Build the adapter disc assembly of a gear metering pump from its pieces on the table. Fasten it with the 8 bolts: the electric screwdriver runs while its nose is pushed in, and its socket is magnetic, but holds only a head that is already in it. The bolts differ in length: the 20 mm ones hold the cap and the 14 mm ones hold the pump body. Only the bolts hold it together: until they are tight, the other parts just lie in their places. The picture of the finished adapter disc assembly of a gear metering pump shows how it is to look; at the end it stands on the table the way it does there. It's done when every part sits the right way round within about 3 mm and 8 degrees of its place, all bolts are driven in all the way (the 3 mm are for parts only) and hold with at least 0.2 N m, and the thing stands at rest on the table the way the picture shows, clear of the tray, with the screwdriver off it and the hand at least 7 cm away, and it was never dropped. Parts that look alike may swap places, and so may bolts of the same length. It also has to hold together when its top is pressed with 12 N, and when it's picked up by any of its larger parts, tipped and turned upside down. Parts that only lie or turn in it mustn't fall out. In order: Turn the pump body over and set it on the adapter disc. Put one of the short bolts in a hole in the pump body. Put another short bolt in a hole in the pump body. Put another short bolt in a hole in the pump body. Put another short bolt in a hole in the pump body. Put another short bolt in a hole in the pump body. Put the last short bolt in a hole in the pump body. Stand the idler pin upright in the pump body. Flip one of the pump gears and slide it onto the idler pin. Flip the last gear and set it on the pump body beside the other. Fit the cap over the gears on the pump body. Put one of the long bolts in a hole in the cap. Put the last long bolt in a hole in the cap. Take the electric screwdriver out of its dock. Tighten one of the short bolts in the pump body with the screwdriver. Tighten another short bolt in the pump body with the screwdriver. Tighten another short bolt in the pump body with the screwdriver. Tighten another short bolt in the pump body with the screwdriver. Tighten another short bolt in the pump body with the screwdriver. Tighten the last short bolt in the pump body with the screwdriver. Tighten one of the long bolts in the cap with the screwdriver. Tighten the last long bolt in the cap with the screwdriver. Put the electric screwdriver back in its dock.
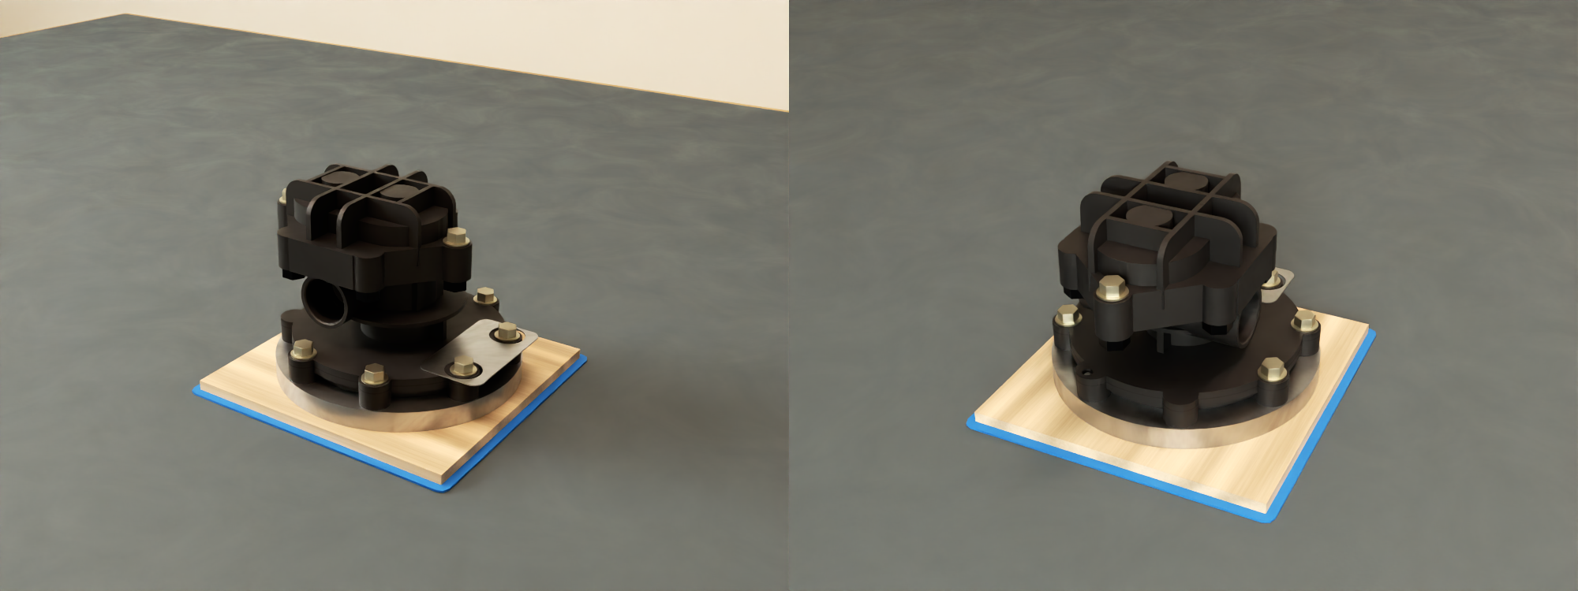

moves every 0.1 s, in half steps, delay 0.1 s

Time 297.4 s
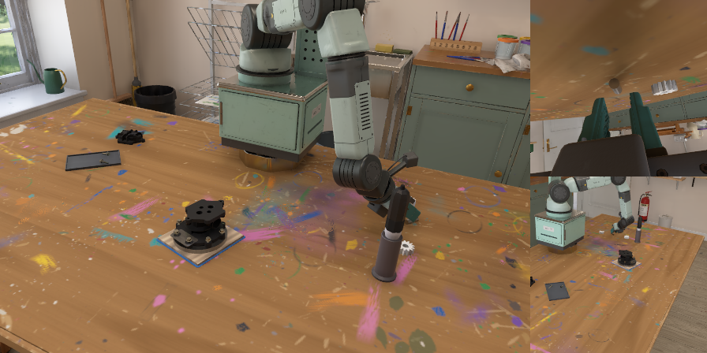C528 R591629453568563536453500588026e534516457

R502516504498500500500
R500512502
R500506500500500500500
R500504498
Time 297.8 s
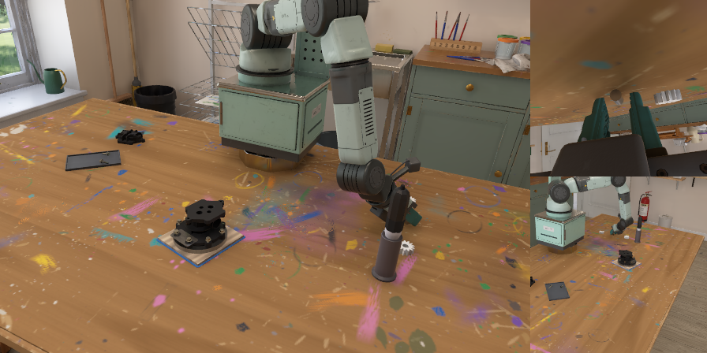C528 R593632453568564536453500588026e535519457

hold
hold
R500500500500500500474
hold
hold
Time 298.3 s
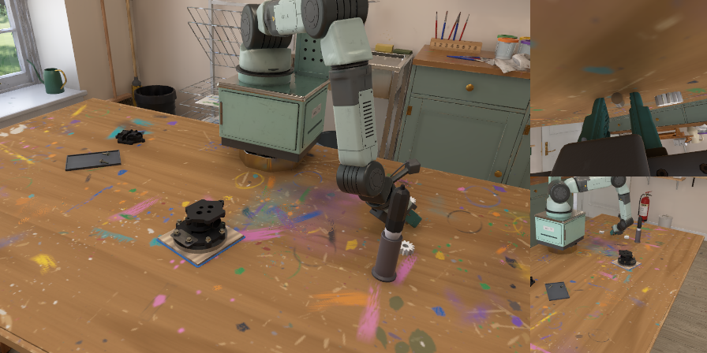C528 R593633453568564536453500588026e535520457

hold
hold
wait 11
R500498502
R500494502
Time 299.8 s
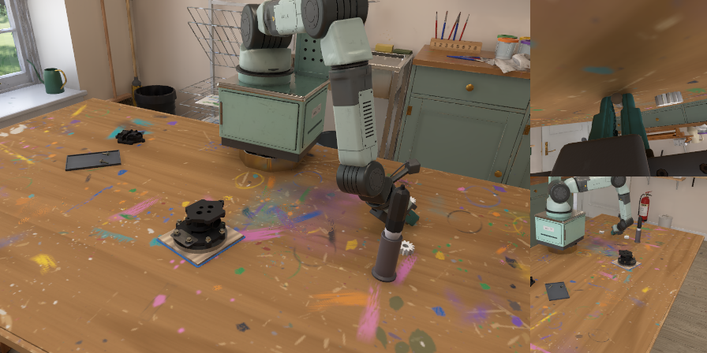C528 R593633453568564536453500588011e535520457

R498486500
R494478499498500502500
R482474498497500508500
R468472498493498513500
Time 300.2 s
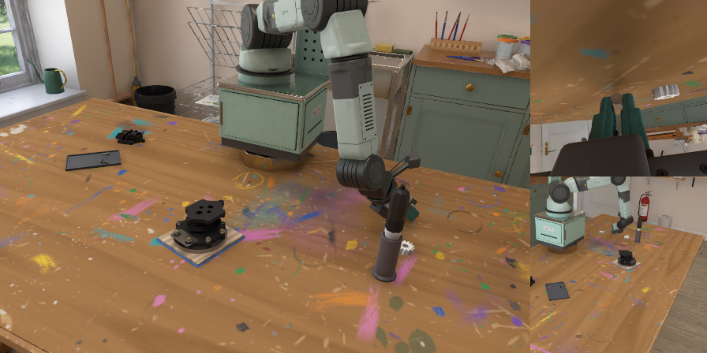C528 R592629453567565535453500588011e534517458

R449474494490496517500
R431480492486496524500e507442527
R421486491485496528500
R419490491485496530500
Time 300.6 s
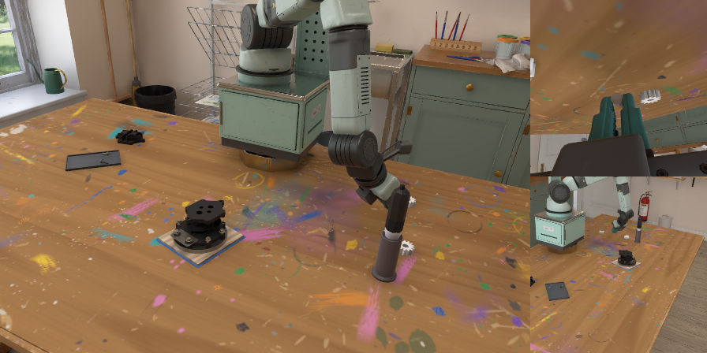C528 R579624452556577531451501587011e535505462

R412492489483496532500
R410492490484496534500
R408492490484494534500
R408492488484494534500
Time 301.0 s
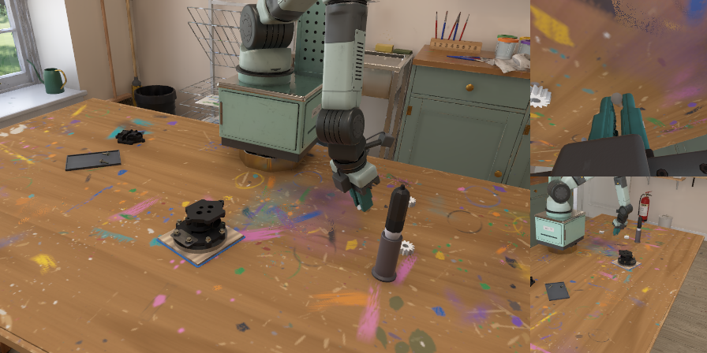C528 R560622449535591521448500586011e536495468

R408490490485494532500
R406486490486494534500
R408486490484496534500e534484531
R412486489484496534500
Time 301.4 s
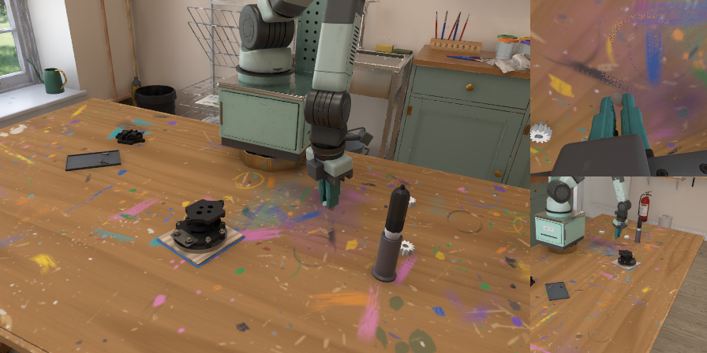C528 R540620447511599511445497584011e540489474

R413486491486494534500
R412486489486494534500
R410484490486494534500
R410484490486496534500
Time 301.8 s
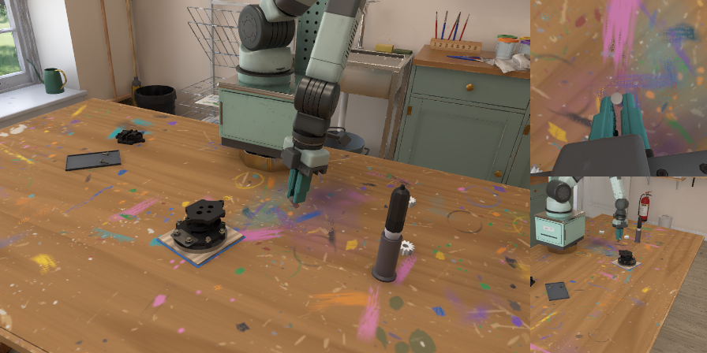C528 R520617445486599499443493582011e546487480

R410486490486496534500
R408486490488496536500
R408484490488494536500
R410486488486494536500
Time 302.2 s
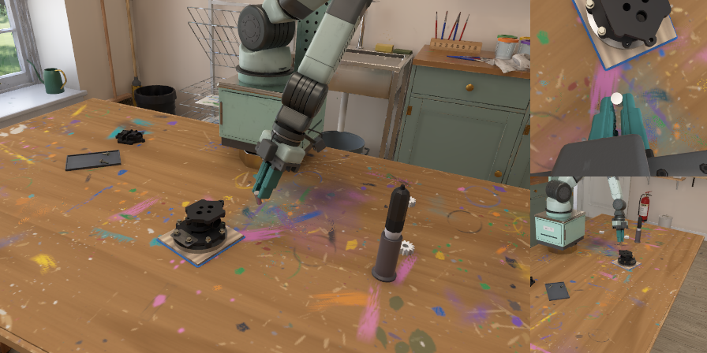C528 R500613442462592489443487581011e554490482

R421490491487496532500
R428492490489496527500
R441494492492498523500
R455498495494498519500
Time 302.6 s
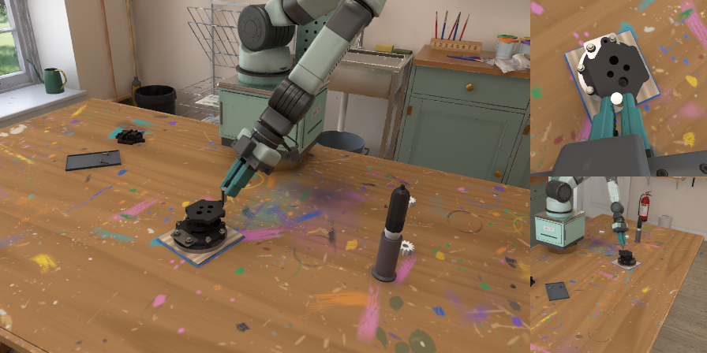C528 R484611440444580479444481581011e559499480

R473500495
R488502497498500504500
R496504500
hold
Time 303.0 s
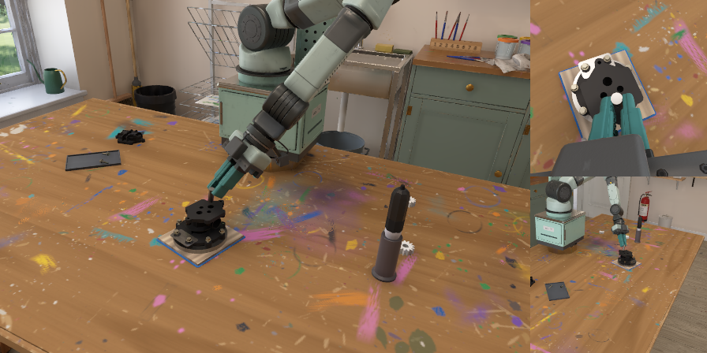C528 R478611439438575477445479581011e561504478

R500500500
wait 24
R500502500
R500504500
R500508500
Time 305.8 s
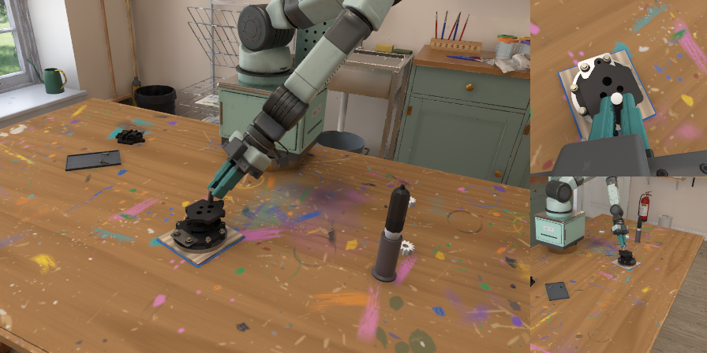C528 R478611439438575477445479581011e561505478

R500510498
R500508498
R502506500
R502506500
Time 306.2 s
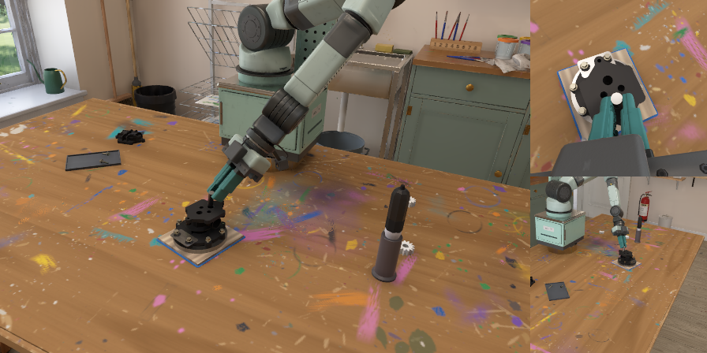C528 R478613439438575477445479581011e561506477

hold
R500502498
R502500496
R502500496498500500500
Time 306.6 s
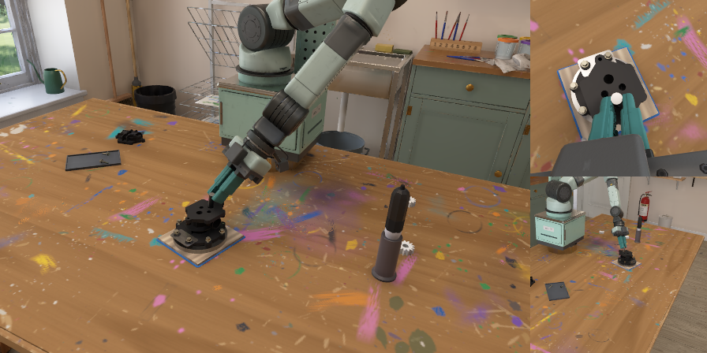C528 R479614439438575477445479581011e561507477

R500502498491500495500
R498502502487500491500
R498502502485500490500
R498502502485500490500
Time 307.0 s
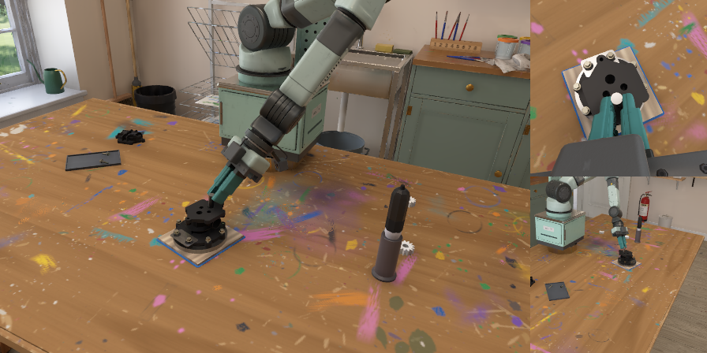C528 R479614439441576472444487582011e557503475

R496500502485500490500
R498502502487500491500
R498504500e466488488
R498506500
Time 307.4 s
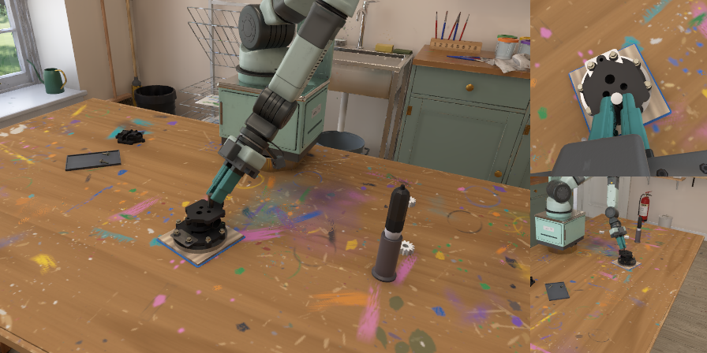C528 R478615439447577464444499583011e544496471

R498506500
R500506500
R500506500
hold
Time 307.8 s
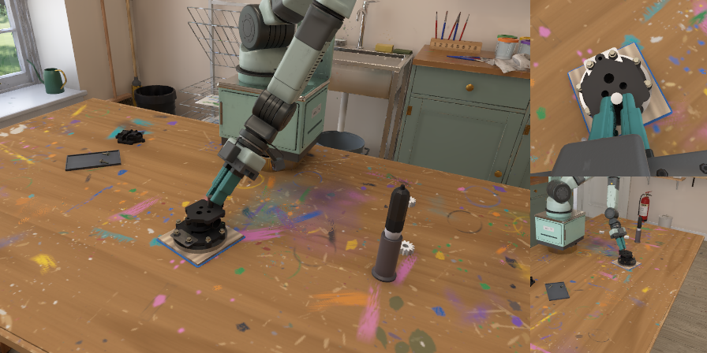C528 R478616439447577464444500583011e542497470

R500502500
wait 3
R500500500500500500519
hold
hold
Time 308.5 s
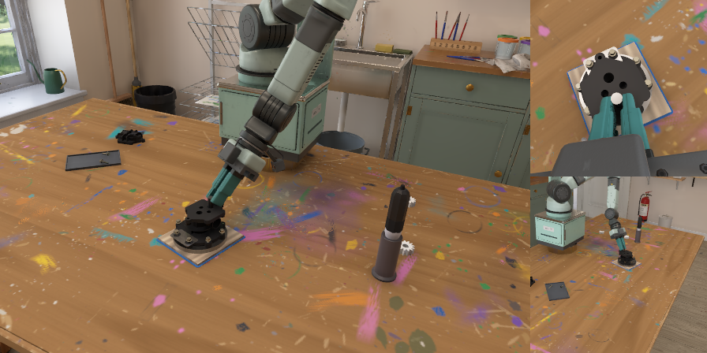C528 R478616439447577464444499583011e543497470

hold
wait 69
R500498502
R504494504
R515488506502498498500
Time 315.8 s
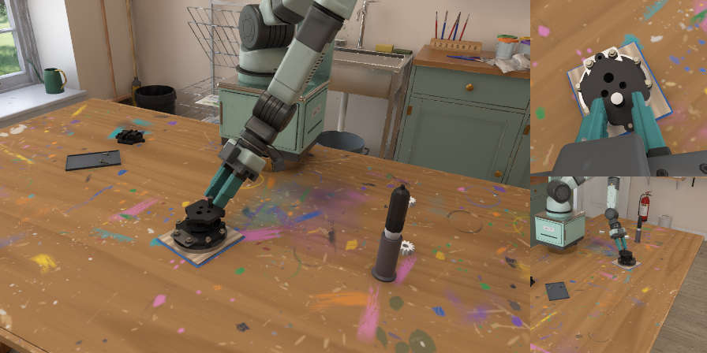C528 R478616439447577464444499583030e543497470

R527484509504496498526
R545484507510494495500
R561490501513492493500
R578502497519486490500
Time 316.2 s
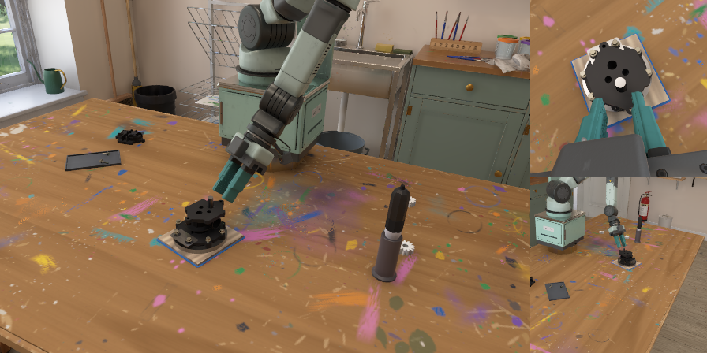C528 R484613441449579466442498581034e546493475

R592512496523482487500
R598516497525480485500
R600520497525478485500
R600520495524476483500
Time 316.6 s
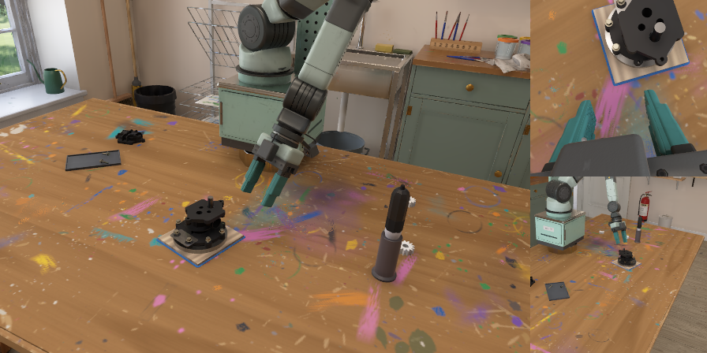C528 R503615441461588473431491572056e554491482

R600520495522476483500
R599518489520478484500
R599516485518478484500
R600514479517478486500
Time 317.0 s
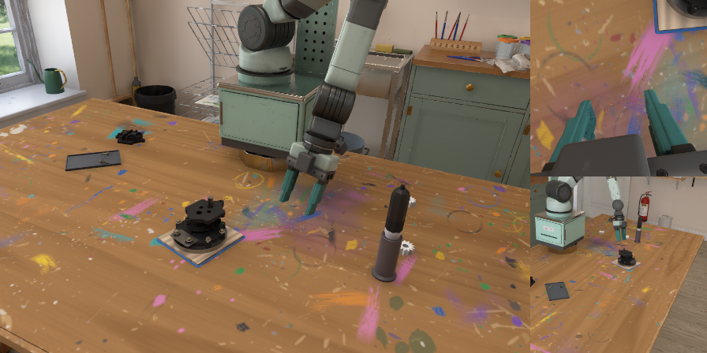C528 R525619439475595483419489557056e557491484

R598514475513478489500
R600514475511478487500
R598514475511480487500
R598514475511480489500
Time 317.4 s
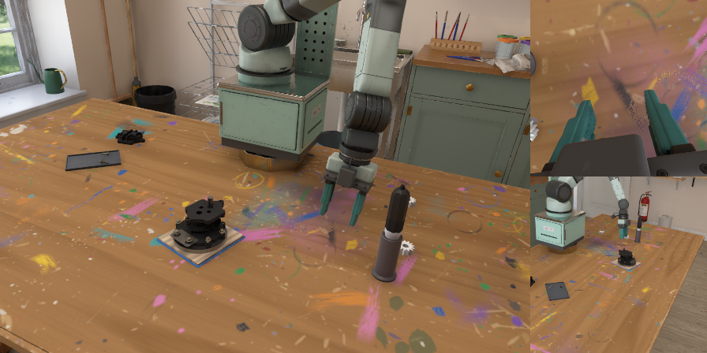C528 R548622435487599491409492541056e559495483

R600514477509480489500
R592514480509482489500
R582514481507484489500
R563514487505488491500
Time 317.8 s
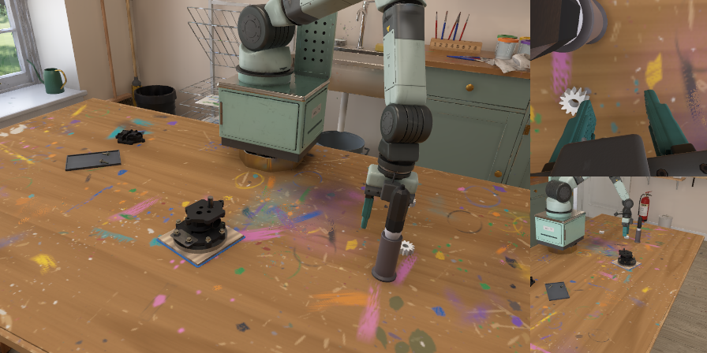C528 R569625430495600497404496527056e562502481

R545514491503492494500
R526512495
R510508497500498498500
hold
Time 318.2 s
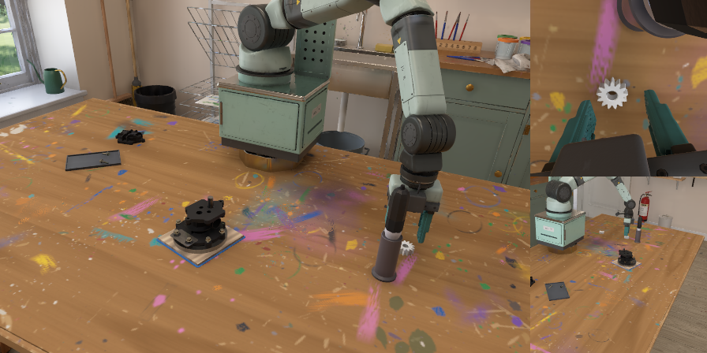C528 R579628428500600500402500521056e564508479

hold
hold
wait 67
R500500500496500500500
R500500500490500503500
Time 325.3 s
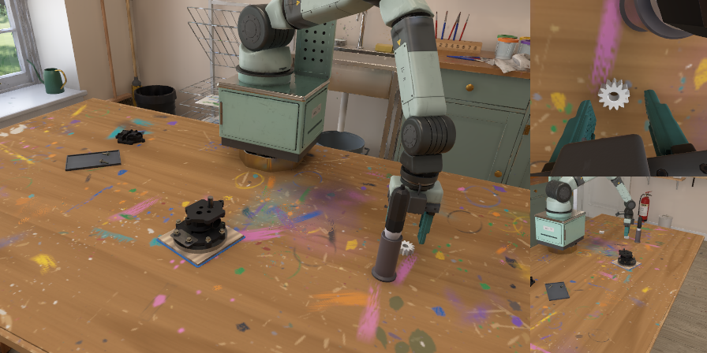C528 R580629428500600500402500520056e563508478

R500502498484500504500
R502504496478498504500
R502504496470498505500
R502502498466500506500
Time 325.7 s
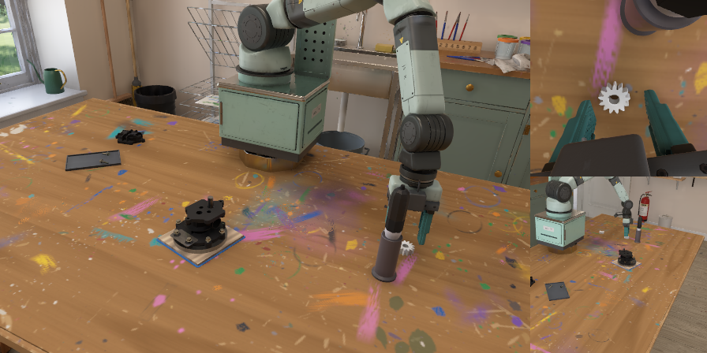C528 R580629427498599489402500520056e567507482

R500502498467500508500
R500504498465500508500
R502504496465500508500
R502504496465498508500
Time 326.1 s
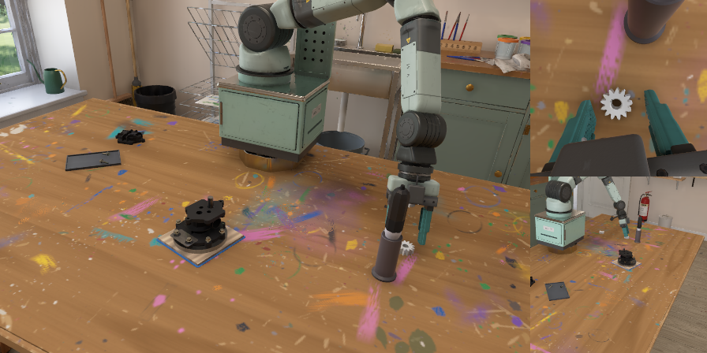C528 R580630426493593464402501519056e577508494

R502502496467498508500
R502502498466500506500
R502504498468500505500
R502506498476500505500
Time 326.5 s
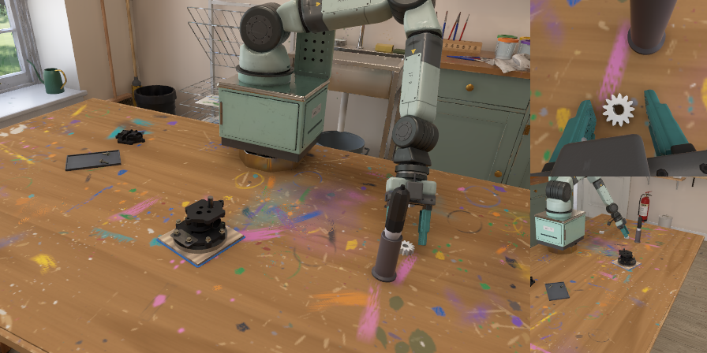C528 R580631426489580441402500518056e588519510

R502510500484500504500
R502510500490500503500
R500508500
R500504500
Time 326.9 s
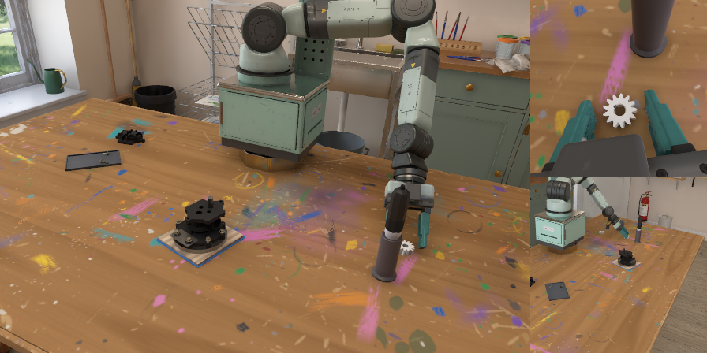C528 R581632425487571431402500518056e593530520

hold
R500502500
R500502500500498500460
R500500500500500500460
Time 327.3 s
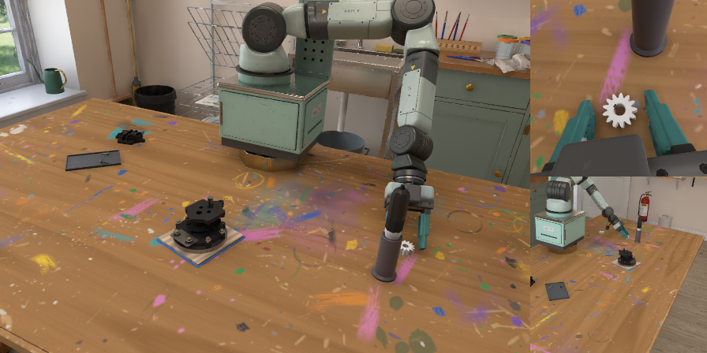C528 R581633425487571431402500518056e594531520

R500498500500500500460
R500500500500500500460
R500500500500500500490
R500500500500500500490
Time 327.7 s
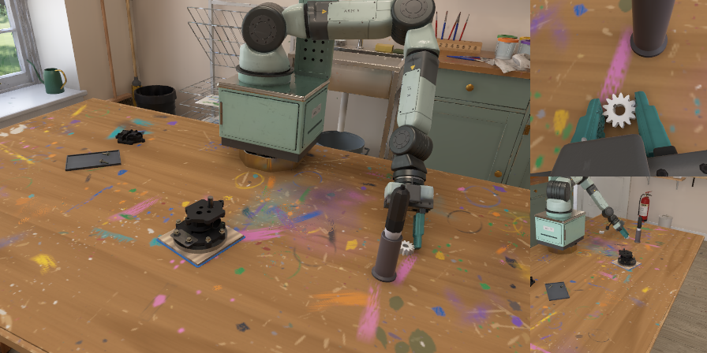C528 R581633425487571431402500518036e594530520

R500500500500500500490
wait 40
R500496500
R500492500
R496484502502500500500
R490478505506500499500
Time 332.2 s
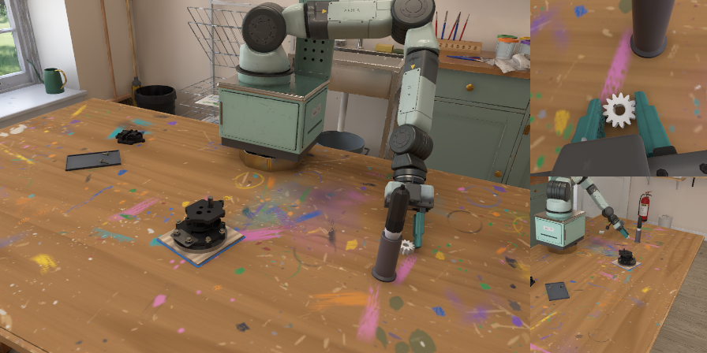C528 R581632425487571431402500518036e594530520

R481474510512498501500
R474476517520498500500
R464480522528498499500
R457484527532496498500
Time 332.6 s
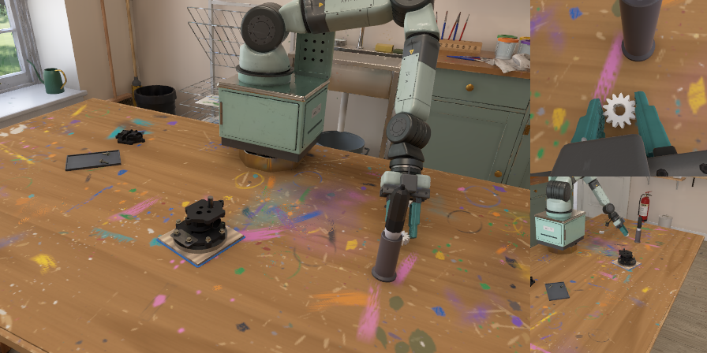C528 R578627427488575435401499517036e589517514

R451488532536496498500
R449490534538496498500
R451490534538496498500
R450488536538496496500
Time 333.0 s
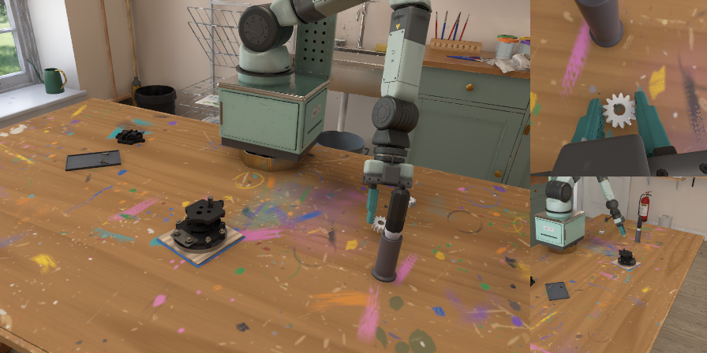C528 R567624434491590458401496513036e573499497

R448488538540496496500
R448492536540494496500
R449500526538494496500
R449508514536494498500
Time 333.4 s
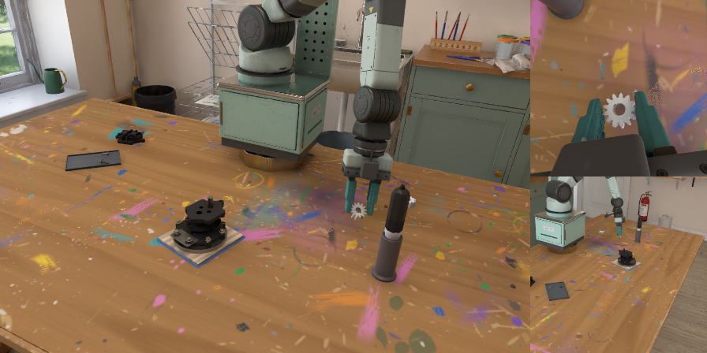C528 R556622442494599485400495508036e554489483

R454516499536492498500
R457522489538492498500
R466520480536492498500
R473516475536494498500
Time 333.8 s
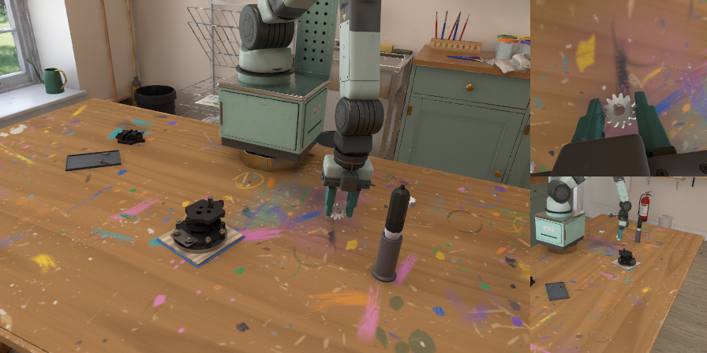C528 R545624442496599513400496501036e539493471

R477510474536496498500
R483504476536496498500
R489498475536496500500
R491496475536498500500
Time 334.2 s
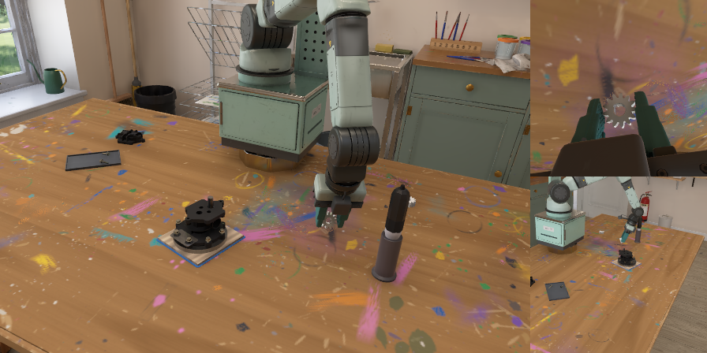C528 R541626437496593536400498497036e532506461

R491498475536498500500
R489502477534498500500
R494508483528498499500
R494516485522498500500
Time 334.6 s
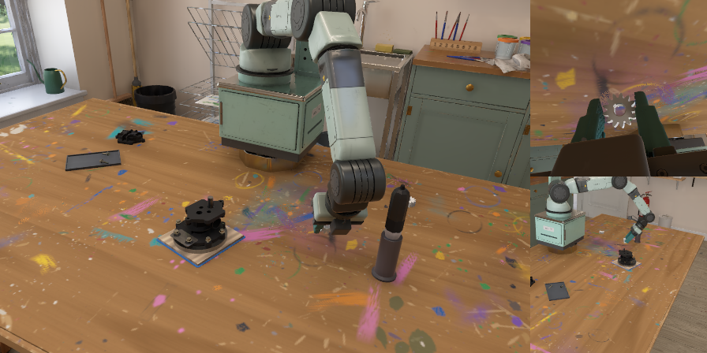C528 R539626432495580559400499494036e529525454

R497522490512500501500
R498526496506500499500
R500522500
R500518500
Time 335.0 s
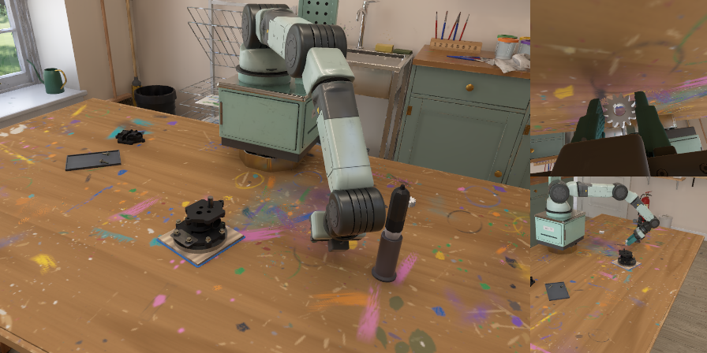C528 R538630429495571570400500493036e527540452

R500510500
R500506500
hold
R500502500500500500514
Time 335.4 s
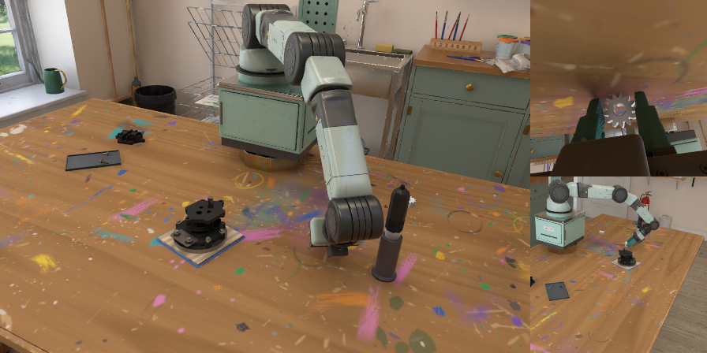C528 R538632429495571570400501492036e527543452

hold
hold
hold
hold
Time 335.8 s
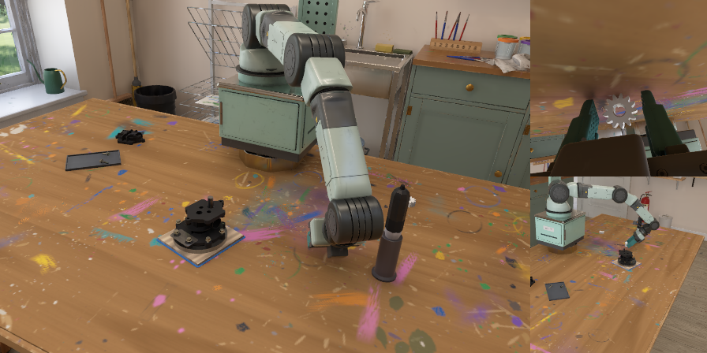C528 R538633429495571571400501492050e527543452

hold
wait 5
R500500500496500500500
R502500498492500501500
R502498498486500500500
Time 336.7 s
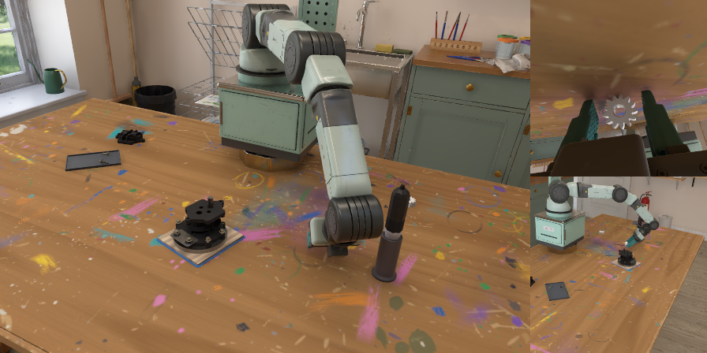C528 R538633429495572569400500492050e527542452

R500496500478500498500
R500496502472500497500
R500496502468500498500
R500496502466500498500e516418520
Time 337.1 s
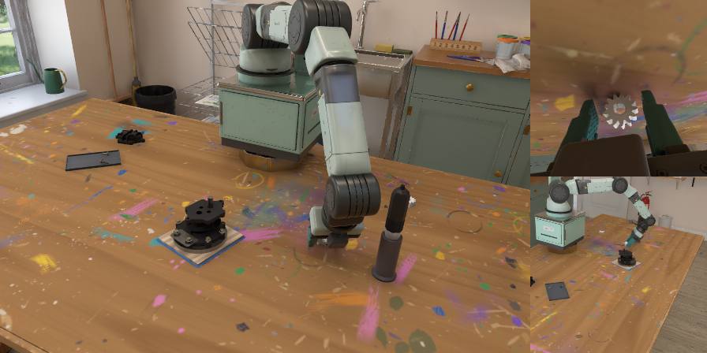C528 R538632429496583555400500493050e528528453

R500496500464500498500
R500498500464500498500
R500498502466500498500
R500498502466500498500
